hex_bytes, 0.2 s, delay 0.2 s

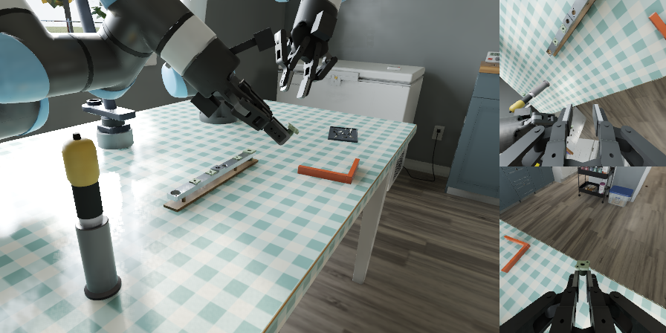R 41 144 492, 75 66 -4, -5 0 -100, 10. L 92 99 652, -27 87 -42, 89 39 22, 31. Camera 342, 1 39 92, 100 -3 0

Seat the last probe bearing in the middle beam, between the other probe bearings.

7BD5CB85F8948DE5E9EBA800800800800800800A3D
